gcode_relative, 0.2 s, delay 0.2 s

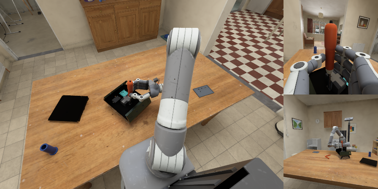R 453 -18 215, 25 97 6, 97 -25 5, 23, tips 0 -26 175, 30 20 177, 0 20 178, -30 20 178. Base. Camera 8 124 775, 56 -26 -79, -42 -91 0

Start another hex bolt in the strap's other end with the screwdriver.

G91 G1 X1.2 Y0.6 Z-0.2 A-0.2 B0.3 C0.0 S8.4
